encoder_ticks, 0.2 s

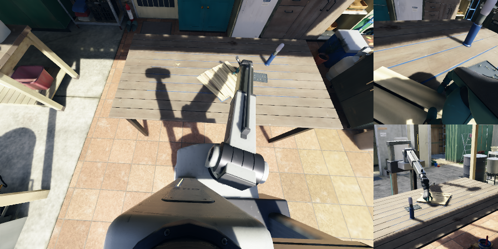R joints 18 73 268 -4 -40 51, 850 -236 20, 23 35 -91, 54 -82 -18, 13, tips 17 24 105, 17 71 105, 7 33 70, -8 29 64, -17 31 57. Torso joints 690. Base. Camera 10 172 884, 36 1 -93, 3 -100 0
2253,2883,268,2003,1590,2625,13,17,24,105,17,71,105,7,33,70,-8,29,64,-17,31,57,690,0,0,2048

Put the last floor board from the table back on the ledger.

2253,2883,268,2003,1590,2625,1,17,25,105,17,70,105,7,33,70,-8,29,63,-16,31,57,690,0,0,2048
